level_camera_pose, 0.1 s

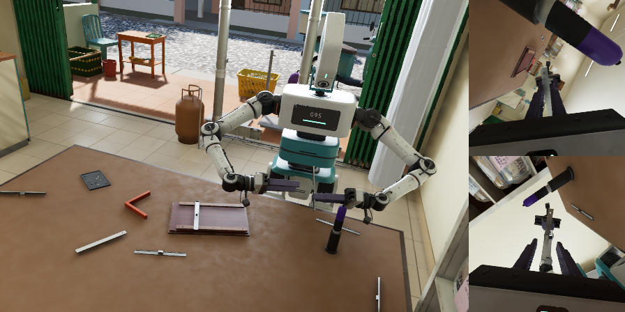R 309 753 1224, 100 0 2, -1 77 64, 50. L 394 778 1194, -100 0 -1, 0 -77 -64, 16. Base. Camera 1703, 4 46 89, 100 -9 0
R577688556600500502499577564050 L599694549400500499500423436016 B500500500

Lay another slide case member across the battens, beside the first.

R579688556600500502499577564042 L599694549400500499500423436009
